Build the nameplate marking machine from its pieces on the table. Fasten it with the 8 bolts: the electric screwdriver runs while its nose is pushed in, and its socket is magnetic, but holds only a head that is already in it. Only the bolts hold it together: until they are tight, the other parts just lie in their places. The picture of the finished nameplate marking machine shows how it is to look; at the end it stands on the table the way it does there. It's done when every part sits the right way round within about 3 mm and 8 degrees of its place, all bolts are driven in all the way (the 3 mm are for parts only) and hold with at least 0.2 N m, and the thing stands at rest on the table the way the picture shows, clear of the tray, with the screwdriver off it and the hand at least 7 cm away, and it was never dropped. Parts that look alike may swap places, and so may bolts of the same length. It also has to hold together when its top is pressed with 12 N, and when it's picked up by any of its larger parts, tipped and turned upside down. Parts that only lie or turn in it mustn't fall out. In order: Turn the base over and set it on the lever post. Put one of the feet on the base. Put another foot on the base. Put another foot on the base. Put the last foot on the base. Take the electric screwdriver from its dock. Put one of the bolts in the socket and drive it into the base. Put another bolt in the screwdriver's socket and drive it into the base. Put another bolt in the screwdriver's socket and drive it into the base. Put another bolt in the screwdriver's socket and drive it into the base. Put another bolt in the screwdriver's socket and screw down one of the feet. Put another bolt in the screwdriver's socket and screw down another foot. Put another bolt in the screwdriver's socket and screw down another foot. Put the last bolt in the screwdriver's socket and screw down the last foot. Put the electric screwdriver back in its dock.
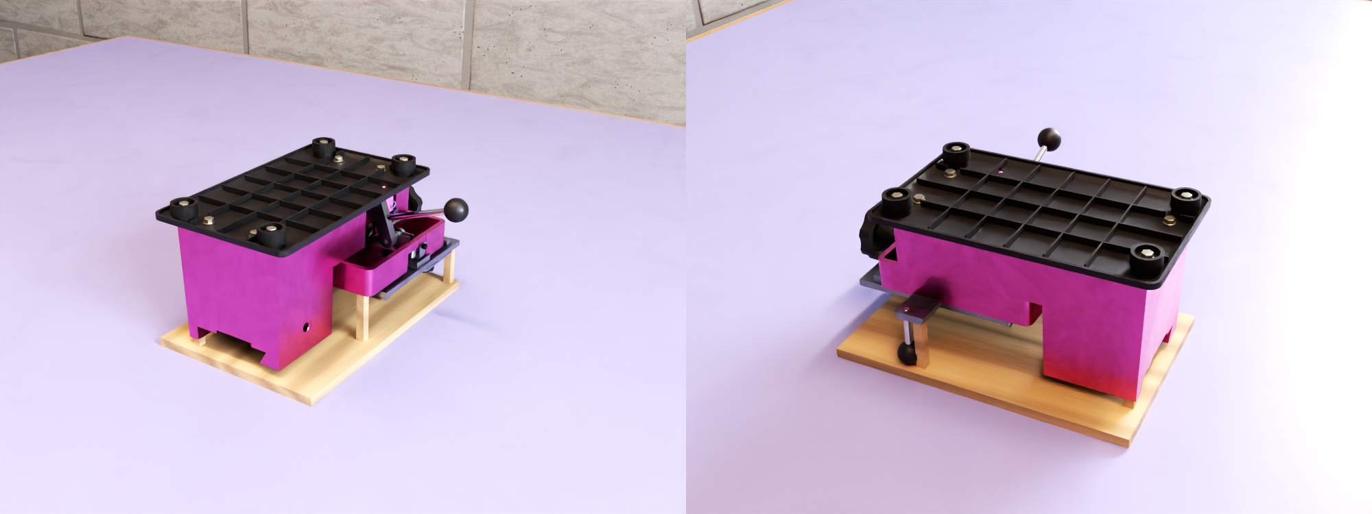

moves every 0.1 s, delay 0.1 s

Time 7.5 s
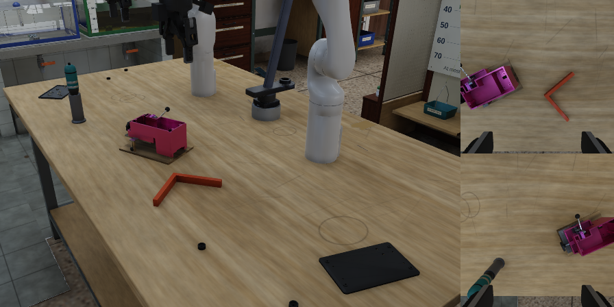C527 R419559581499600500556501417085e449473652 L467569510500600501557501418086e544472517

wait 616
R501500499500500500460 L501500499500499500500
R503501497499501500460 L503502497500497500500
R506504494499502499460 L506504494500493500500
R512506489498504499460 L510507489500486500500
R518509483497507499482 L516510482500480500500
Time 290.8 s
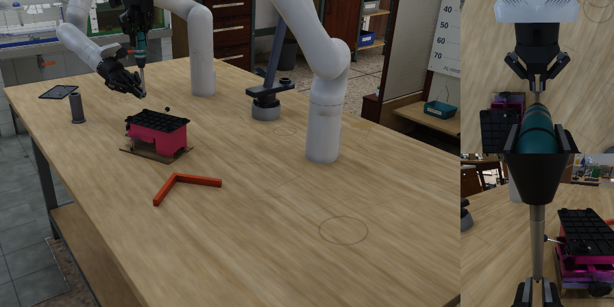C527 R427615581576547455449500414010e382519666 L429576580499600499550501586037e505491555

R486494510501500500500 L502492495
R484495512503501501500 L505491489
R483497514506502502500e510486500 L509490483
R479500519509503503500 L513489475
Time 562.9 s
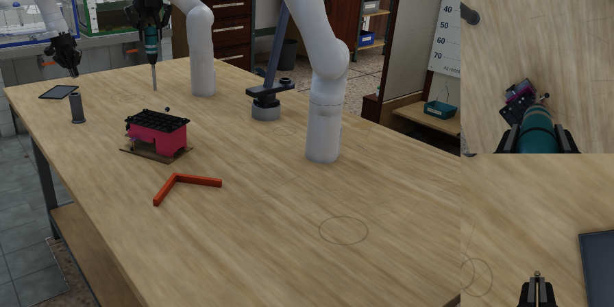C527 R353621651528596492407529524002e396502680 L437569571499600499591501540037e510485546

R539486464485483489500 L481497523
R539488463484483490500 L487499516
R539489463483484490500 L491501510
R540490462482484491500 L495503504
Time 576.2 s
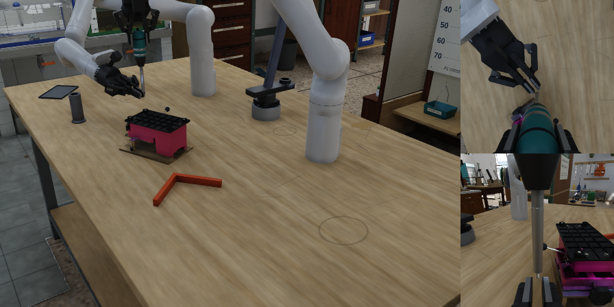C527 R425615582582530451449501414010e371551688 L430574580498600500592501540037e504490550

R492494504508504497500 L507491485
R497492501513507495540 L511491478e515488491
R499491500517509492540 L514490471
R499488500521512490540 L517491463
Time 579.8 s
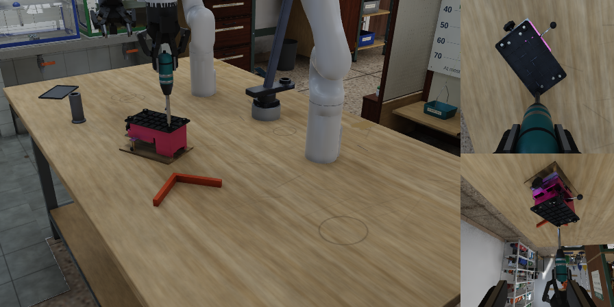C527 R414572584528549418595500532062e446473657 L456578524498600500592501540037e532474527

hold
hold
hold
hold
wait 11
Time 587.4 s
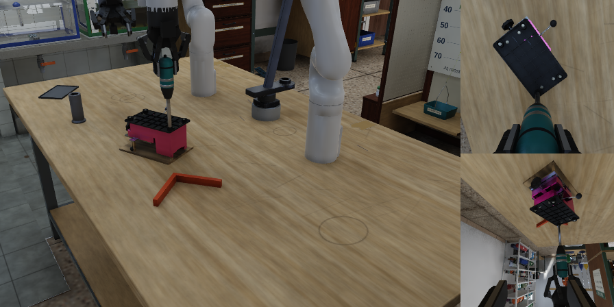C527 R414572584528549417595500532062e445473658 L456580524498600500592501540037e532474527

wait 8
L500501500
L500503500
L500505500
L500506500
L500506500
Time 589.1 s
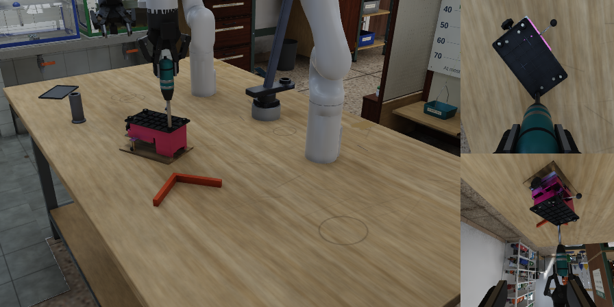C527 R414572584528549417595500532062e445473658 L456581524498600500592501540037e531475527

L500505500
hold
hold
hold
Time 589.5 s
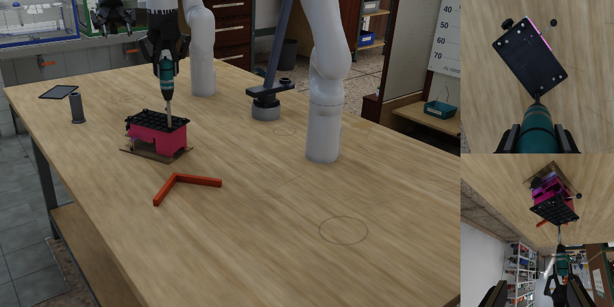C527 R414572584528549417595500532062e445473658 L456582524498600500592501540037e531475527

L500505500
hold
hold
hold
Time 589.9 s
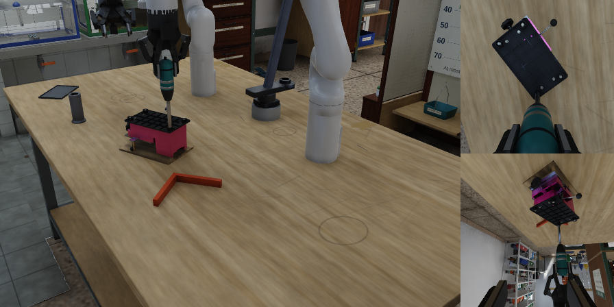C527 R414572584528549417595500532062e445473658 L456582524498600500592501540037e531475527

hold
L500505500
hold
hold
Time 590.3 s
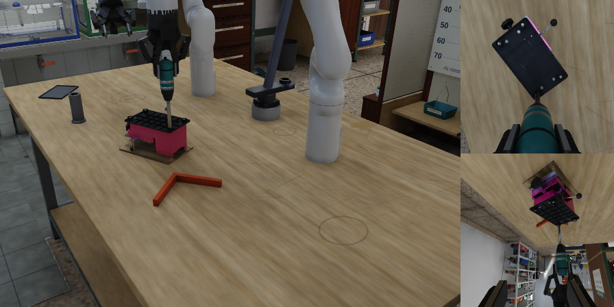C527 R414572584528549417595500532062e445473658 L456582524498600500592501540037e531475527

hold
L500505500
hold
hold
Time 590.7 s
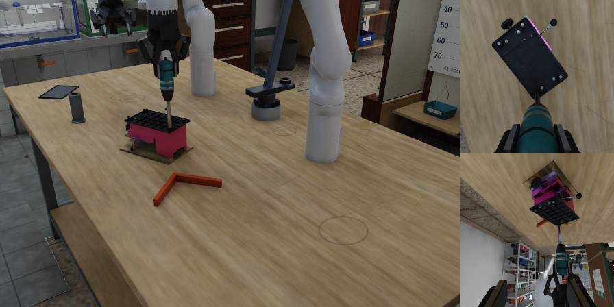C527 R414572584528549417595500532062e445473658 L456582524498600500592501540037e531475527

L500505500
hold
hold
hold
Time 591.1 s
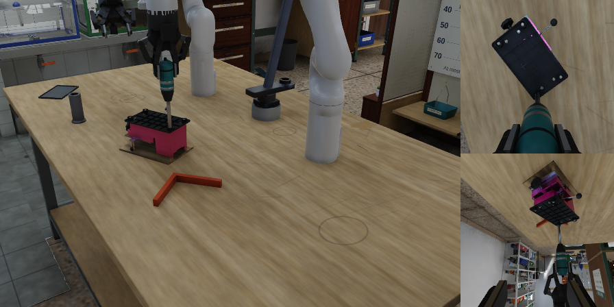C527 R414572584528549417595500532062e445473658 L456582524498600500592501540037e531475527

L501505500
hold
hold
hold
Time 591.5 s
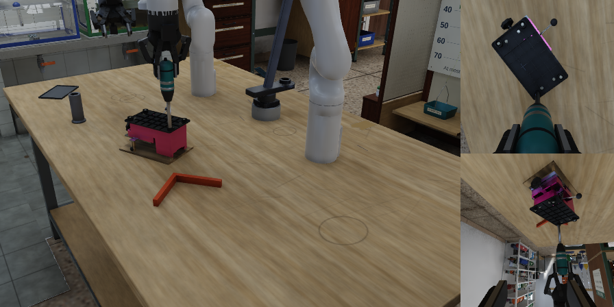C527 R414572584528549417595500532062e445473658 L457582524498600500592502540037e531475527

L500505500
hold
hold
hold
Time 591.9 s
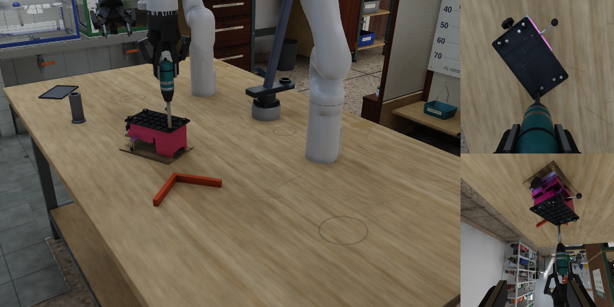C527 R414572584528549417595500532062e445473658 L456582524498600500592501540037e531475527

hold
hold
hold
hold
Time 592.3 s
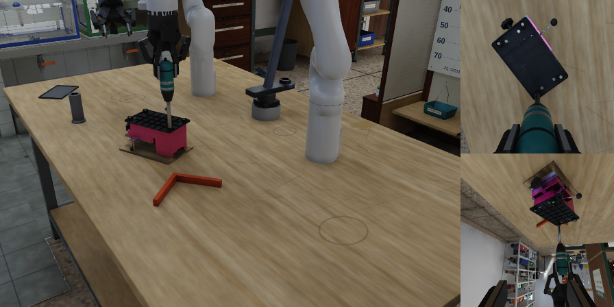C527 R414572584528549417595500532062e445473658 L456582524498600500592501540037e531475527

hold
hold
hold
hold
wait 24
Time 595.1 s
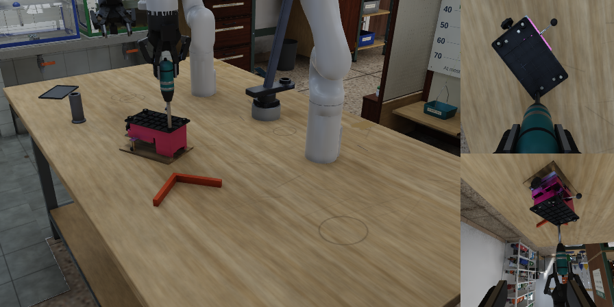C527 R414572584528549417595500532062e445473658 L456582524498600500592501540037e531475527

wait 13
L500502500
L500499500
L500492500
L499485501
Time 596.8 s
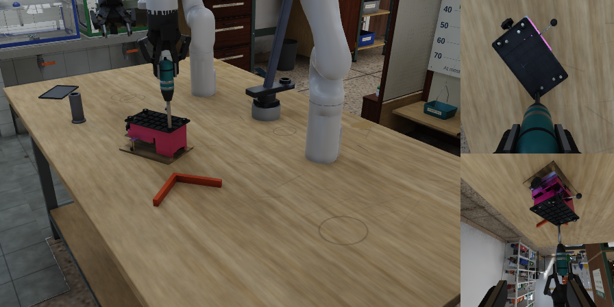C527 R414572584528549417595500532062e445473658 L456581524498600500592501540037e531475527

L496481505501500501500
L490484510503501501500
L485492515504501501500e490503504
L479497520506501502500
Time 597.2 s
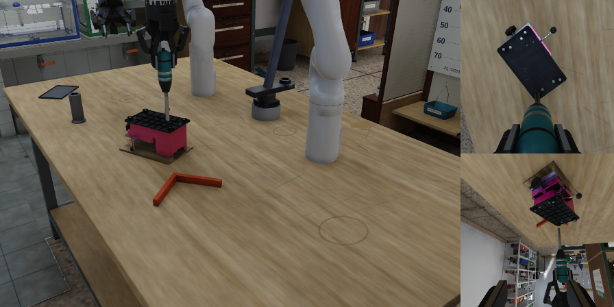C527 R414572584528549417595500532062e445473658 L454576527497600503592501539037e531475528

L473499527508501503500
L468499532509502504500
L465500535510502504500
L464499537511502504500
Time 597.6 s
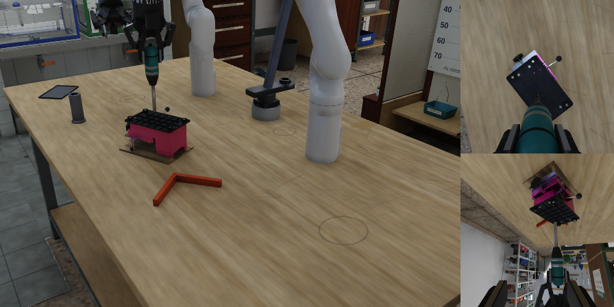C527 R414572584528549417595500532062e446473658 L442575539494599514593501537037e522478528

L465499536511501504500
L467498533510501505500
L471498528508501504500
L477498522507501503500
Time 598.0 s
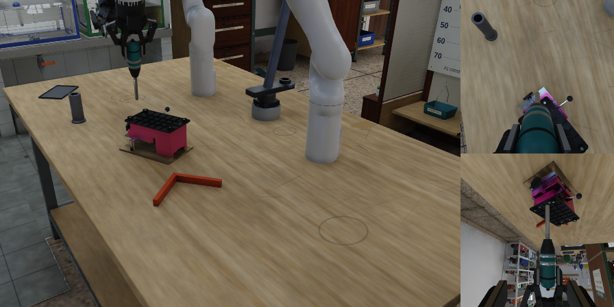C527 R414572584528549417595500532062e446473658 L428575553489595529594500535037e512483527

L484499516505501503500
L490499509503500502500
L494498505502500501500
hold
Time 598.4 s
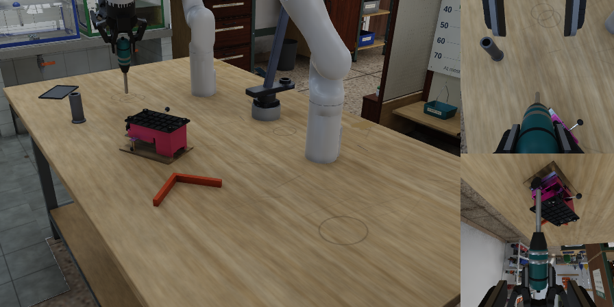C527 R414572584528549417595500532062e445473658 L422575560487593535594501534037e509485527

L500499500501500501500
hold
hold
hold
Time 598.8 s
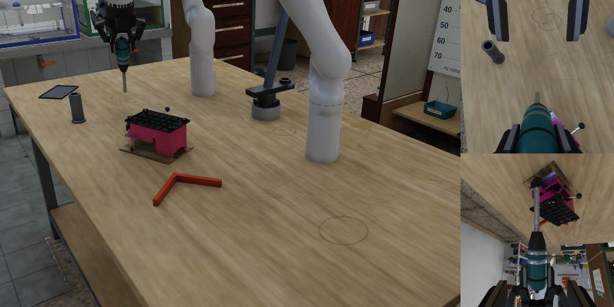C527 R414572584528549417595500532062e445473658 L421575560486592535594501534037e509485527

hold
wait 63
R500500499
R501502497
R503504493
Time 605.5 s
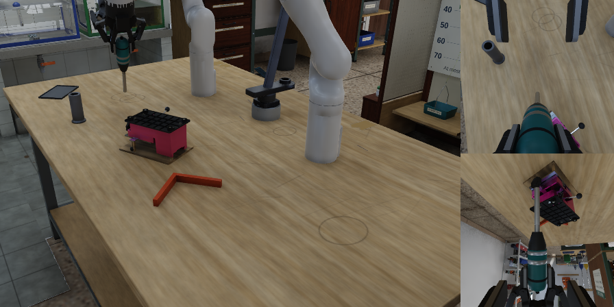C527 R414572584528549417595500532062e445473657 L421575560486592535594501534037e509485527

R505508487
R507511481
R508514478
R508514476
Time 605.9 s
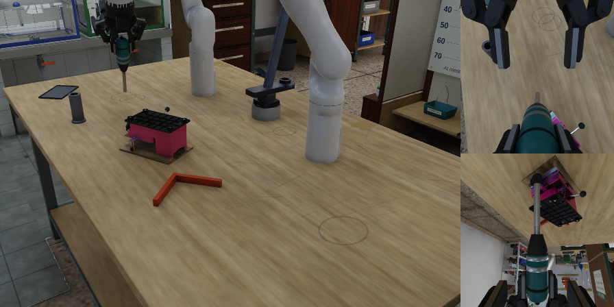C527 R416576578528549417595500532062e444474655 L421575560486593535594501534037e509485527

R508514478
R507512481
R507510484
R505509485
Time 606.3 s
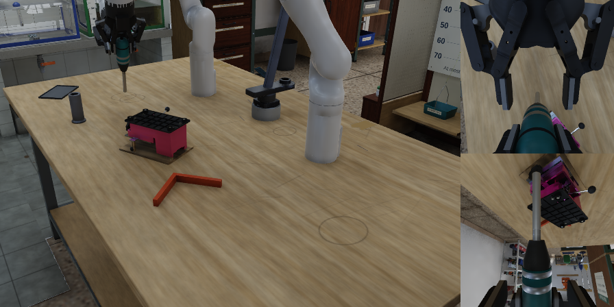C527 R419582568528549417595500532062e439476650 L421575560486593535594501534037e509485527

R505508486
R504507488
R504506491
R502503494
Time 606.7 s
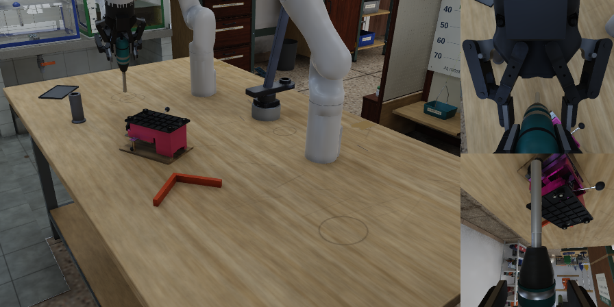C527 R421585562528549417595500532062e437477647 L421575560486593535594501534037e509485527

hold
hold
R500500500
R500500500500500500460
R500500500500500500460
